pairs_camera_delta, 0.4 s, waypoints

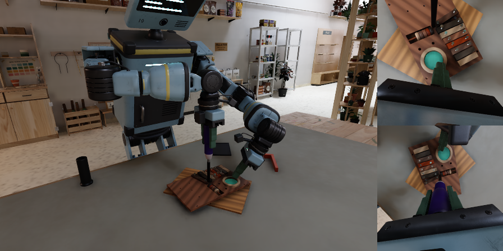R 69 58 725, 4 95 32, 49 26 -83, 34. L 177 184 791, -50 80 33, 12 -31 94, 0. Base. Camera 472, -3 -95 -31

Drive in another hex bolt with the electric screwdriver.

R: position x=+0 y=+0 z=-1 grip=-14 | L: position x=+0 y=+8 z=+4 rotation rx=+0.3 ry=+0.1 rz=-0.4 grip=+1 | base forward=+0 left=+0 turn_left=+0.0
